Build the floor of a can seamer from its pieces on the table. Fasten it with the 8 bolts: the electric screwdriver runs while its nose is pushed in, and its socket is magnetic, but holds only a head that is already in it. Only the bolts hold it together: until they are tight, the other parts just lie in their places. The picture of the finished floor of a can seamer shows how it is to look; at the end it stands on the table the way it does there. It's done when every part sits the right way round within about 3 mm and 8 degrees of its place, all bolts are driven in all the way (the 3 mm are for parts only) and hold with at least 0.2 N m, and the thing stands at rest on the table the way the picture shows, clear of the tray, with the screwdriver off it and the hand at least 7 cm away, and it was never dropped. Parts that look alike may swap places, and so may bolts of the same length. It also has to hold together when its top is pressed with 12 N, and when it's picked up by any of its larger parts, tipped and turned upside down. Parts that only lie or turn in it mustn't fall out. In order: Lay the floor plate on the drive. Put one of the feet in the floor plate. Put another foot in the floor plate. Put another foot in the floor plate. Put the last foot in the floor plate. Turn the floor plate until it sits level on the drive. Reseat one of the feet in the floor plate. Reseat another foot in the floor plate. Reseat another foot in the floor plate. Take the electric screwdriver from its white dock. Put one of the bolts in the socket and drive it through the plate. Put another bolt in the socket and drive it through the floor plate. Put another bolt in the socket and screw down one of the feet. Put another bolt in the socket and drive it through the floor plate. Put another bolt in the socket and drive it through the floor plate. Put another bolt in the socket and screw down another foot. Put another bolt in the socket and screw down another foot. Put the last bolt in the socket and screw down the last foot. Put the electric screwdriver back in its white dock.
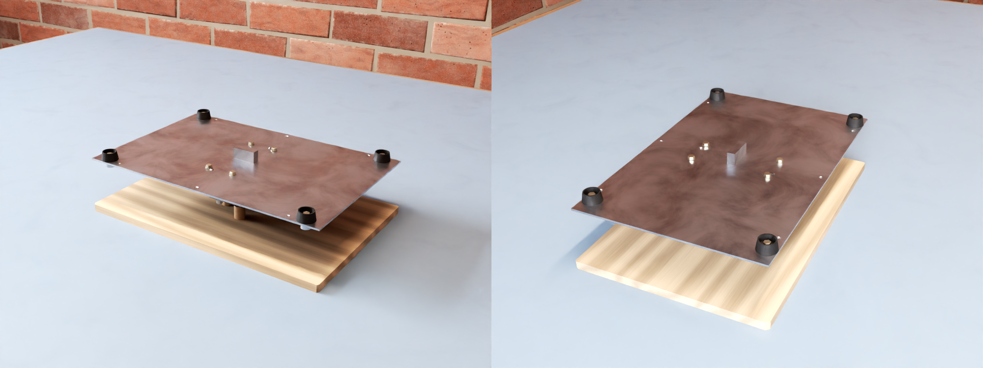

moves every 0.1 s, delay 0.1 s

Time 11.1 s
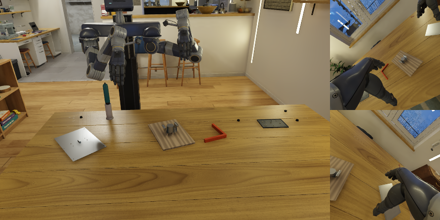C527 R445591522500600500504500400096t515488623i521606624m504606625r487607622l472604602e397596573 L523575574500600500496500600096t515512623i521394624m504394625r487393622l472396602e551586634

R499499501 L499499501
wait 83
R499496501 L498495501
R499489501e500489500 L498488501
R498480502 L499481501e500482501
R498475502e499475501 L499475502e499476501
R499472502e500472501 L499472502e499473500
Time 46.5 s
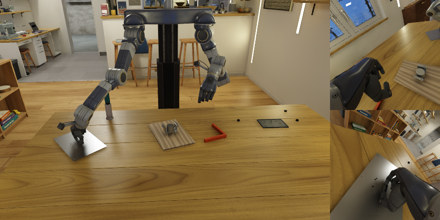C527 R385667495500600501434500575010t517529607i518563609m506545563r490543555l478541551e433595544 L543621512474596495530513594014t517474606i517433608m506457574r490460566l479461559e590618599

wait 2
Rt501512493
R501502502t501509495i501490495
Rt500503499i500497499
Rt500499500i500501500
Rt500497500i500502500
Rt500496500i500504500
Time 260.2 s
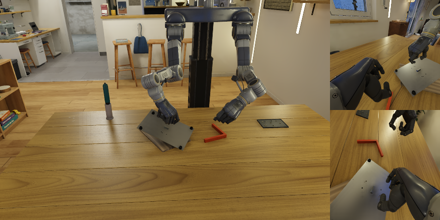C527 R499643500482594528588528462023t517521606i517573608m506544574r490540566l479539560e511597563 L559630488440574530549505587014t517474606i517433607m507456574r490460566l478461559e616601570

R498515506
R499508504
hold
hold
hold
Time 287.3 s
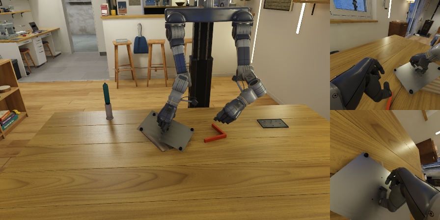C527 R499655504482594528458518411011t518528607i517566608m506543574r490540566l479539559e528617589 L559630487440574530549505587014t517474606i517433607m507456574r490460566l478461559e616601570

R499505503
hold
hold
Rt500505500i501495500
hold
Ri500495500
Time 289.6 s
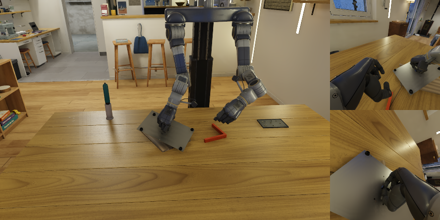C527 R499657505482594528458518411000t518536606i519554608m506543566r490541558l479540553e528617590 L559630487440574530549505587014t517474606i517433607m507456574r490460566l478461559e616601570

Rm500501498r500501498l500501499
Rl500501499
Rm500501499r500501499
Rm500501499l500501499
hold
hold
hold
hold
hold
hold
hold
hold
hold
hold
hold
hold
hold
hold
hold
hold
hold
hold
hold
hold
hold
Rt502517490
Ri504482486
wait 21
R500499501
R500498501
R500497501
R500496501499500500500
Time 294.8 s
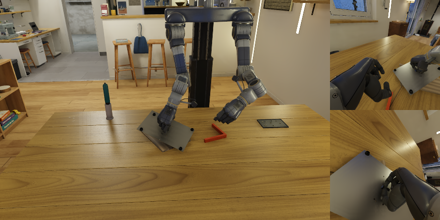C527 R499657505482594528458518411000t518536606i519554608m506545563r490543556l479542551e528617590 L559630487440574530549505587014t517474606i517433607m507456574r490460566l478461559e616601570

R500495502498500499500
R500494502497500498500
R500493502497500498500i504482485
R500494502496500498500
R500492503495500497500
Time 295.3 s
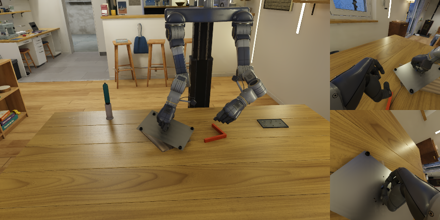C527 R499655505485596524458515411000t518536606i519554609m506545563r490543556l479542551e528618593 L559630487440574530549505587014t517474606i517433607m507456574r490460566l478461559e616601570

R499493504495500497500
R499494505495500497500
R498494506495500497500
R497494507495500497500
R497495508495500496500
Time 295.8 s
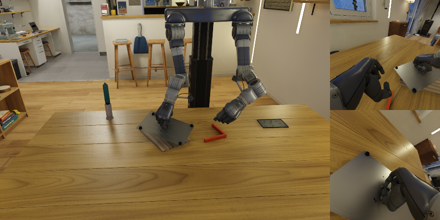C527 R498653507490598515459509409000t518536606i519554609m506545563r490543556l479542551e526621598 L559630487440574530549505587014t517474606i517433607m507456574r490460566l478461559e616601570

R497496508495500496500
R497496508495500497500
R497496508495500497500
R497496509496500497500
R497496508496501498500
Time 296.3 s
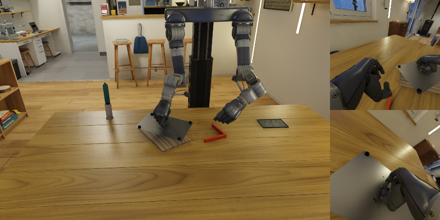C527 R496653511497600506459504409000t518536606i519554609m506545563r490543556l479542551e524623606 L559630487440574530549505587014t517474606i517433607m507456574r490460566l478461559e616601570

R498497506496500498500
R499497505497500498500
R498497505498500498500
R499497504t501516491
hold
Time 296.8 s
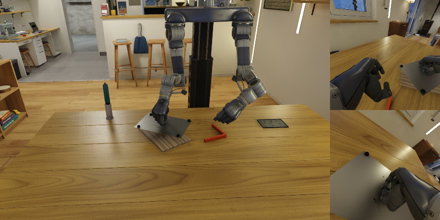C527 R495653513500600501459501409000t518536607i519554609m506545563r490543556l479542551e522624610 L559630487440574530549505587014t517474606i517433607m507456574r490460566l478461559e616601570

hold
Ri504482485
Rt502517490
hold
hold
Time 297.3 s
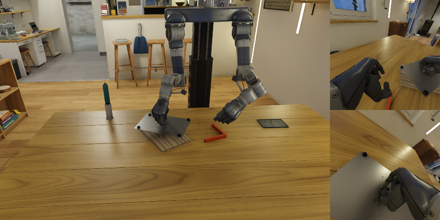C527 R495653513500600501459501409000t517536607i519554609m506545563r490543556l479542551e522624610 L559630487440574530549505587014t517474606i517433607m507456574r490460566l478461559e616601570

hold
hold
hold
hold
hold
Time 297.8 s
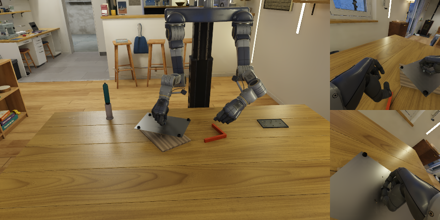C527 R495653513500600501459501409000t517536607i519554609m506545563r490543556l479542551e522624610 L559630487440574530549505587014t517474606i517433607m507456574r490460566l478461559e616601570

hold
hold
hold
hold
hold
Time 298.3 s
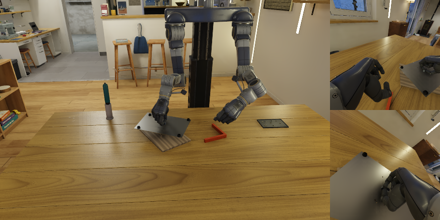C527 R495653513500600501459501409000t517536607i519554609m506545563r490543556l479542551e522624610 L559630487440574530549505587014t517474606i517433607m507456574r490460566l478461559e616601570

hold
hold
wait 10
Ri504482484
hold
hold
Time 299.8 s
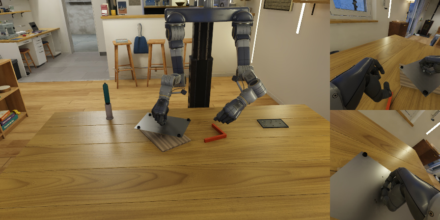C527 R495653513500600501459501409000t517536607i519554609m506545563r490543556l479542551e522624610 L559630487440574530549505587014t517474606i517433607m507456574r490460566l478461559e616601570

hold
hold
hold
hold
hold
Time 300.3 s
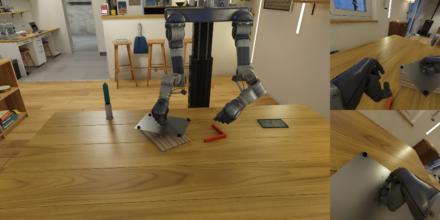C527 R495653513500600501459501409000t517536607i519554609m506545563r490543556l479542551e522624610 L559630487440574530549505587014t517474606i517433607m507456574r490460566l478461559e616601570

hold
hold
hold
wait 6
R501497502499501500500
R501497502499503500500
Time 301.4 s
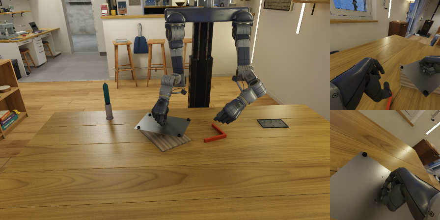C527 R495653513500600501459501409000t517536607i519554609m506545563r490543556l479542551e522624610 L559630487440574530549505587014t517474606i517433607m507456574r490460566l478461559e616601570

R500497501500505500500
R500497501500506500500
R501497501500508500500
R501497501500509501500
R501497501500510501500
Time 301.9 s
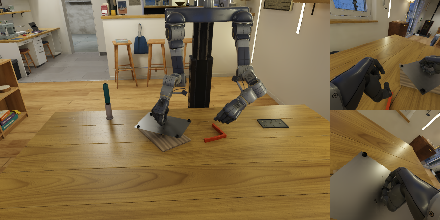C527 R495653513500600501449501414000t517536607i519554609m506545563r490543556l479542551e523624610 L559630487440574530549505587014t517474606i517433607m507456574r490460566l478461559e616601570

R501497501500511500500
R501497501500512500500
R501497501499512500500
R501497501500512500500
R501497501500512500500
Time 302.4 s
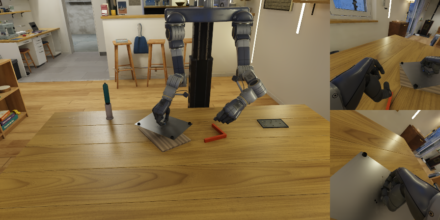C527 R495653513500600500431500427000t517536607i519554609m506545563r490543556l479542551e524623608 L559630487440574530549505587014t517474606i517433607m507456574r490460566l478461559e616601570

R501497501500512500500
R500497501500511500500
R500497501500510500500
R501497501500510500500
R501497502500508500500
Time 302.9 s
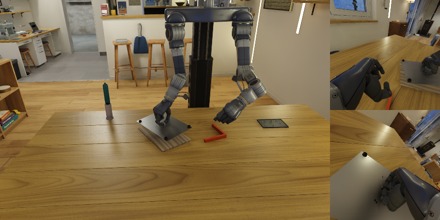C527 R495653513500600500418500443000t517536607i519554609m506545563r490543556l479542551e527622604 L559630487440574530549505587014t517474606i517433607m507456574r490460566l478461559e616601570

R501497501500506500500
R501497501500504500500
R500497501500503500500
hold
hold
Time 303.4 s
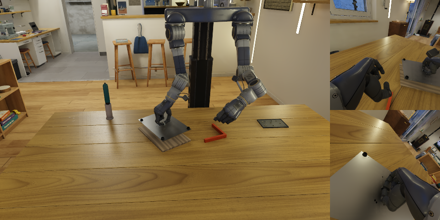C527 R495653513500600500413501451000t517536607i519554609m506545563r490543556l479542551e527622603 L559630487440574530549505587014t517474606i517433607m507456574r490460566l478461559e616601570

hold
hold
hold
hold
hold
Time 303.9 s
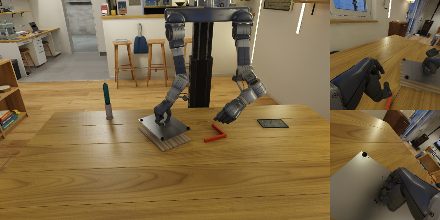C527 R495653513501600500413501451000t517536607i519554609m506545563r490543556l479542551e527622603 L559630487440574530549505587014t517474606i517433607m507456574r490460566l478461559e616601570

hold
hold
hold
hold
hold
hold
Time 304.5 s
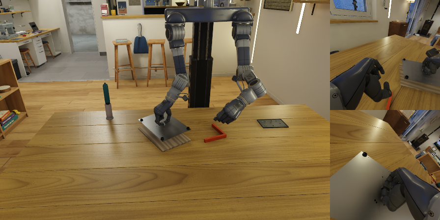C527 R495653513501600501413501451000t517536607i519554609m506545563r490543556l479542551e527622603 L559630487440574530549505587014t517474606i517433607m507456574r490460566l478461559e616601570

Rt503517491
hold
hold
Rt503517490
hold
hold
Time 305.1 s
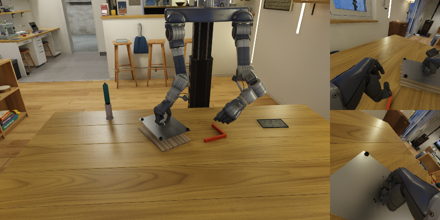C527 R495653513501600501413501451000t518536607i519554608m506545563r490543556l479542551e527622603 L559630487440574530549505587014t517474606i517433607m507456574r490460566l478461559e616601570

hold
hold
hold
hold
hold
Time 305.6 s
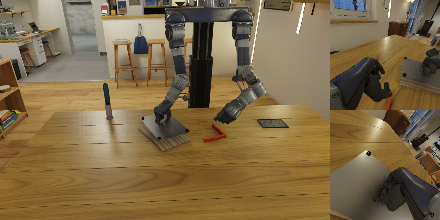C527 R495653513501600501413501451000t518536607i519554608m506545563r490543556l479542551e527622603 L559630487440574530549505587014t517474606i517433607m507456574r490460566l478461559e616601570

hold
hold
hold
hold
hold
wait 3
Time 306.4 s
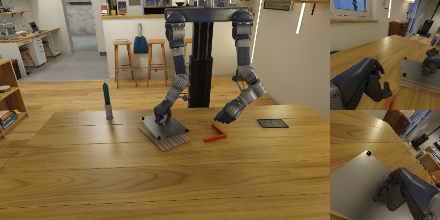C527 R495653513501600501413501451000t518536607i519554608m506545563r490543556l479542551e527622603 L559630487440574530549505587014t517474606i517433607m507456574r490460566l478461559e616601570

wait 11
Ri504482485
hold
hold
Rt501517489
R501497501499500501500
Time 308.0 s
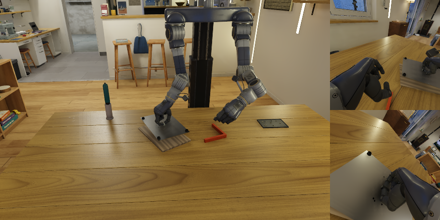C527 R495653513501600501413501451000t518536607i519554608m506545562r490543556l479542551e527622603 L559630487440574530549505587014t517474606i517433607m507456574r490460566l478461559e616601570

R501497501498500502500
R501497501498500502500
R501498501498500503500
R501498501498500503500
hold
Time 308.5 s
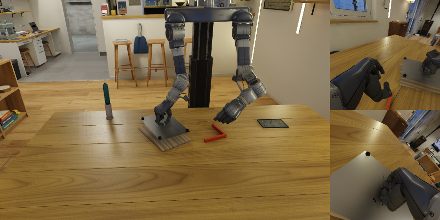C527 R495654513496600498413496451000t518536607i519554608m506545562r490543556l479542551e527622605 L559630487440574530549505587014t517474606i517433607m507456574r490460566l478461559e616601570

R501497502499500501500
R501498502
R500499502
R500499501
R500499501
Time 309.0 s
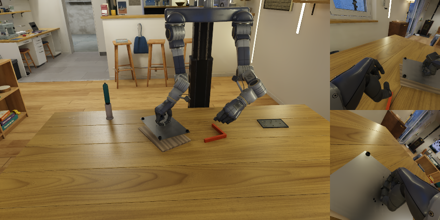C527 R495654513495600496413494451000t518536607i519554609m506545562r490543556l479542551e526623606 L559630487440574530549505587014t517474606i517433607m507456574r490460566l478461559e616601570

hold
R500499501
R501500501
R501501501
hold
R500502501
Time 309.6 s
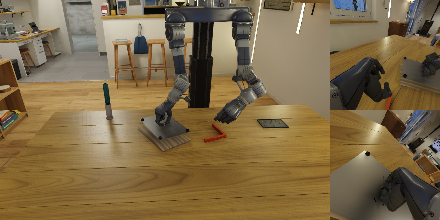C527 R495654513495600496413494452000t518536607i519554608m506545562r490543556l479542551e526622606 L559630488440574530549505587014t517474606i517433607m507456574r490460566l478461559e616601570

hold
hold
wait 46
R501501501
R501499501500499500500
R500498501
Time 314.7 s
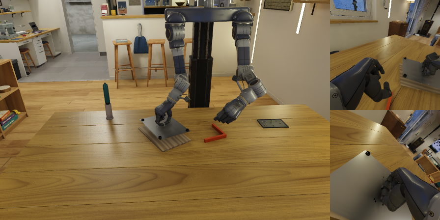C527 R495654513495600496413494451000t518536607i519554608m506545562r490543556l479542551e526623606 L559630487440574530549505587014t517474606i517433607m507456574r490460566l478461559e616601570

R500498501500498500500
R500498501500497500500
R500498501500497500500
R500499501500497500500
hold
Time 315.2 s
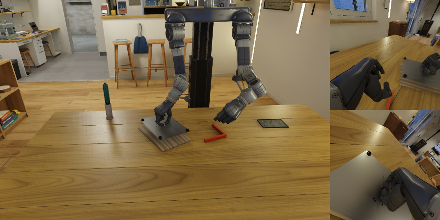C527 R495654513496600496415495447000t518536607i519554608m506545562r490543556l479542551e526623607 L559630487440574530549505587014t517474606i517433607m507456574r490460566l478461559e616601570

R500499501500498500500
R500499501500497500500
hold
R500499501499498501500
R500499501500498501500
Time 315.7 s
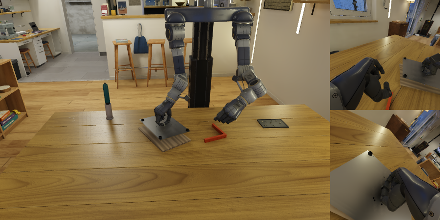C527 R495654513496600496417494444000t518536607i519554608m506545562r490543556l479542551e525623608 L559630487440574530549505587014t517474606i517433607m507456574r490460566l478461559e616601570

hold
R500499501500499500500t500518489
R500500501
hold
R500500501500501500500
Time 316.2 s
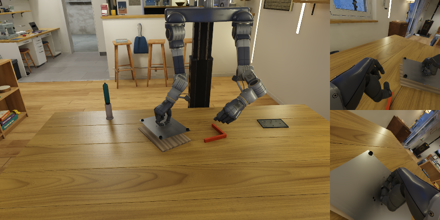C527 R495654513496600496418494443000t518536607i519554608m506545562r490543556l479542551e525623608 L559630487440574530549505587014t517474606i517433607m507456574r490460566l478461559e616601570

R500501501
hold
hold
R500502501500500500500
hold
hold
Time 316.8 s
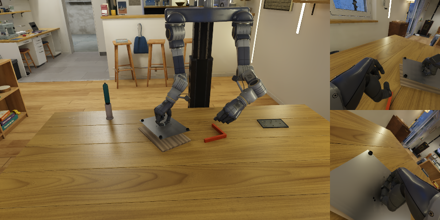C527 R495654513496600496417494444000t518536607i519554608m506545562r490543556l479542551e525623607 L559630488440574530549505587014t517474606i517433607m507456574r490460566l478461559e616601570

hold
hold
hold
hold
hold
hold
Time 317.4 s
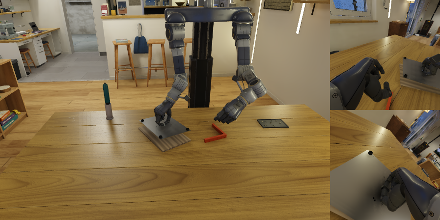C527 R495654513496600496417494444000t518536607i519554608m506545562r490543556l479542551e525623607 L559630488440574530549505587014t517474606i517433607m507456574r490460566l478461559e616601570

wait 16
Ri504482486
hold
hold
hold
hold
hold
hold
hold
hold
hold
hold
hold
Rt499518489
hold
hold
hold
hold
hold
hold
hold
hold
hold
R500501501
hold
R500500501
hold
hold
R500499501
hold
hold
hold
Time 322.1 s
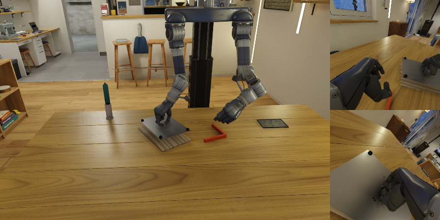C527 R495654513496600496417494444000t518536607i519554608m506545562r490543556l479542551e525623607 L559630487440574530549505587014t517474606i517433607m507456574r490460566l478461559e616601570

R500498501
hold
hold
R501498501
hold
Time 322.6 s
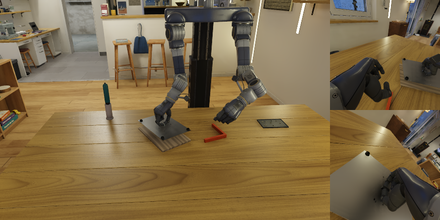C527 R495655513496600496417494444000t517536607i519553608m506545562r490543556l479542551e525623607 L559630487440574530549505587014t517474606i517433607m507456574r490460566l478461559e616601570

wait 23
Rt501518488
hold
hold
hold
hold
hold
hold
hold
hold
Ri504483486
hold
hold
hold
hold
hold
hold
hold
hold
hold
hold
hold
R502498501
hold
R502499501
hold
R502500501
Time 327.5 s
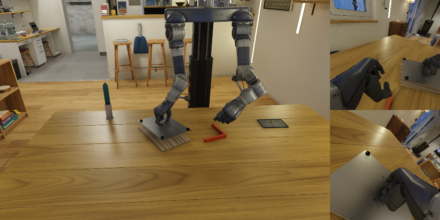C527 R495655513496600496417494444000t517536607i519554608m506545562r490543556l479542551e525623608 L559630488440574530549505587014t517474606i517433607m507456574r490460566l479461559e616601570

hold
R502501501t502518488
hold
hold
R502502501
hold
hold
Ri504483487
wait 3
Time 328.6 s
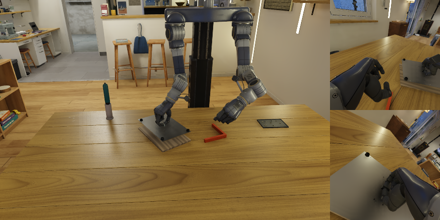C527 R495654513496600496417494444000t517538606i519551607m506545563r490543556l478542551e525623607 L559630487440574530549505587014t517474606i517433607m507456574r490460566l478461559e616601570

Rt503518489i503484489
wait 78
Rt503516489i503484489
R501504501t501508495i501492495
R501503501t500499500i500499500
Rt500498500i500502500
Rt500497500i499503499
